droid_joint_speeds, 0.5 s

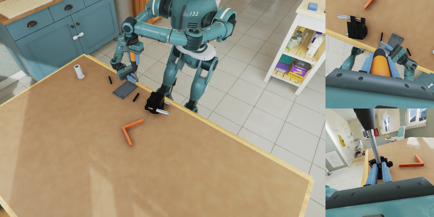R joints 30 42 -49 85 -35 50 -101, 477 -87 140, 17 99 -4, 99 -17 0, 13. L joints 100 -3 -88 66 -82 96 80, 479 -77 294, 0 0 -100, 20 -98 0, 35. Torso joints 398. Base. Camera 1122 616 1019, -50 -39 -77, -61 79 0

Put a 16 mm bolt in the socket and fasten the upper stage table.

[-0.03, 0.22, 0.00, 0.08, 0.06, 0.00, 0.24, 0.85, 0.00, 0.00, 0.00, 0.00, 0.00, 0.00, 0.00, 0.77, 0.000, 0.000, 0.000, 0.000]
